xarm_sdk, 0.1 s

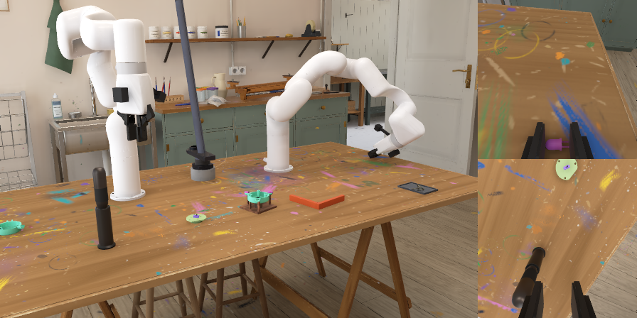R 490 -400 311, 0 0 -100, 90 45 0, 28. L 157 801 28, -84 -1 -55, -5 100 6, 24. Camera 1656 -730 516, -85 46 -24, 48 88 -3
right.set_servo_cartesian([489.9, -399.9, 311.0, -179.8, 0.1, 116.5])
right.set_gripper_position(268)
left.set_servo_cartesian([157.0, 800.9, 27.6, 173.4, -56.7, -171.7])
left.set_gripper_position(232)

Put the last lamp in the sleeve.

left.set_servo_cartesian([157.1, 800.9, 27.6, 173.5, -56.7, -171.7])
left.set_gripper_position(195)
